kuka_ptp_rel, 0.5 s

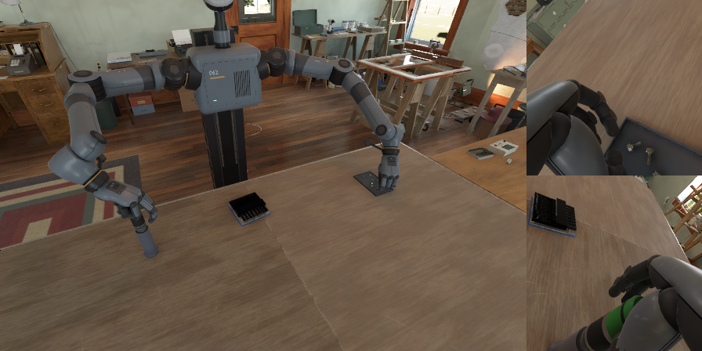R joints 38 91 -45 89 127 -61 -64, 538 -432 174, 0 0 -100, 48 88 0, 72, tips 17 2 124, 28 91 125, 6 90 124, -13 40 67. L joints 45 76 -69 71 123 -33 -48, 595 480 24, 0 0 -100, -87 49 0, 5, tips 17 -31 108, 25 -61 109, 6 -44 75, -13 -40 67. Torso joints 648. Base. Camera 1181 -288 722, -74 30 -60, 38 92 -2

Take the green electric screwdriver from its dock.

R: PTP_REL {A1 -0.06, A2 -0.37, A3 -0.08, A4 -0.28, A5 -0.20, A6 0.08, A7 -0.12}
R: GRIP(70.0)
R: SET_thumb({thumb_x 0.0, thumb_y -1.6, thumb_z -0.4})
R: SET_index({index_x -0.3, index_y 0.7, index_z 0.0})
R: SET_middle({middle_x 0.0, middle_y 1.6, middle_z -0.3})
R: SET_ring({ring_x -0.1, ring_y 0.1, ring_z 0.6})
L: PTP_REL {A1 0.04, A2 -0.01, A3 -0.04, A4 0.01, A5 -0.05, A6 0.01, A7 0.07}
L: GRIP(4.4)
